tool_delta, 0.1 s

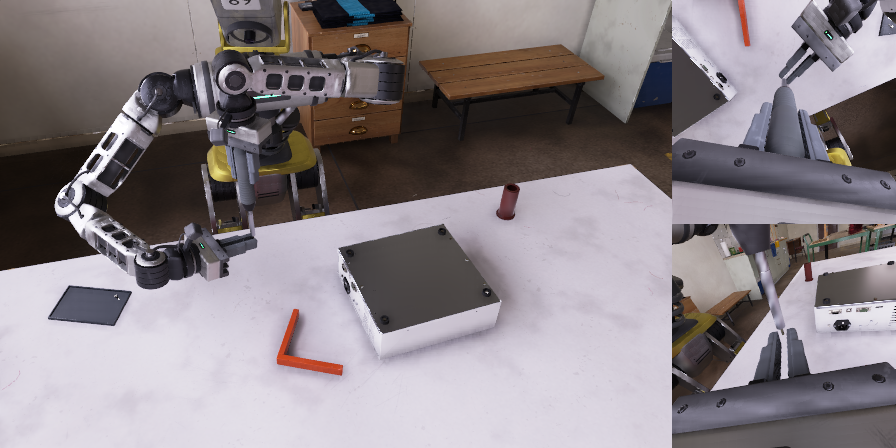R -182 809 890, 81 16 56, 57 0 -82, 9. L -174 638 896, 1 100 0, -89 1 45, 30. Base. Camera 1710, 0 65 76, 100 0 0

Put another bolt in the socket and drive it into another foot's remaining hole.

R500500498500500500501 L500500499500500500470
